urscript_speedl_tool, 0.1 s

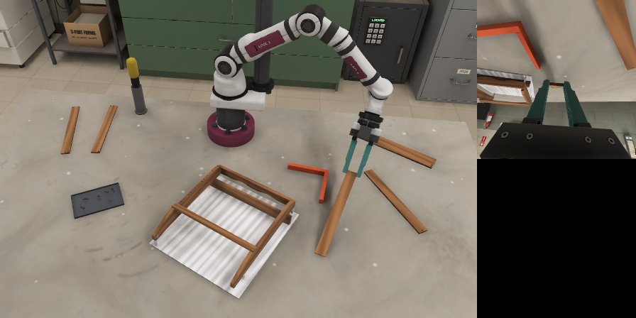R 333 891 884, -29 78 -56, 89 0 -46, 29. Camera 997, 0 69 72, 100 0 0

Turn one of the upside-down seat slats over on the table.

speedl(in_tool([0.114, -0.007, 0.106, 0.01, 1.23, -0.02]), a=5)
rq_move(255)
